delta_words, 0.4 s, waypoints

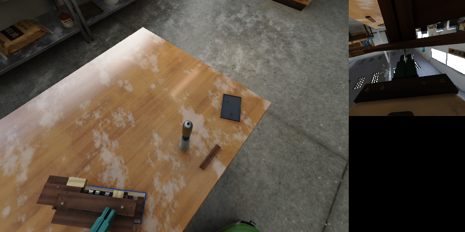R -180 524 -29, 44 10 89, -90 -1 44, 6. Base. Head -24 62. Camera 718, 0 88 47, 100 0 0

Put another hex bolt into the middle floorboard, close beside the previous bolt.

R left 1 up 2 near 1 ccw 1 close 6 B500500500
